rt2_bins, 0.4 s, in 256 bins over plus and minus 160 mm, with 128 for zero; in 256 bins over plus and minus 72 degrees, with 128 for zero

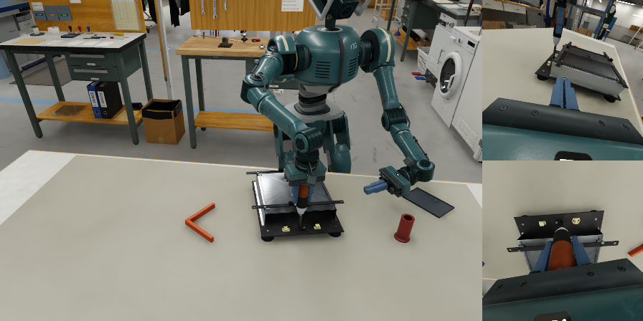R 586 -319 153, -6 0 -100, 0 -100 0, 34. L 551 -60 106, 0 -98 -21, -100 0 0, 2. Base. Camera 1366 -694 822, -82 19 -53, 24 97 -2

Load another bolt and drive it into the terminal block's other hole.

0 127 128 127 128 128 128 255 128 128 128 128 128 128 255 128 128 128
